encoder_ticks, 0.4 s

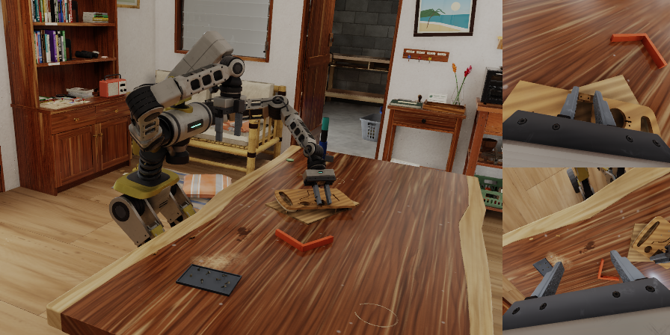R joints 139 49 -101 103 -53 108 -112, 350 -218 311, 1 -2 -100, 20 98 -1, 87. L joints 102 24 -126 74 -44 21 -33, 622 48 47, 43 -58 -69, -81 -59 -1, 28. Torso joints 270. Base. Camera 933 -1491 669, -35 88 -31, 92 38 6
3628,2608,901,3224,1449,3282,777,87,3207,2326,616,2893,1551,2283,1671,28,270,0,0,2048

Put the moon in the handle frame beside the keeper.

3634,2794,825,3348,1364,3269,944,39,3239,2348,607,2921,1551,2302,1683,28,269,0,0,2048
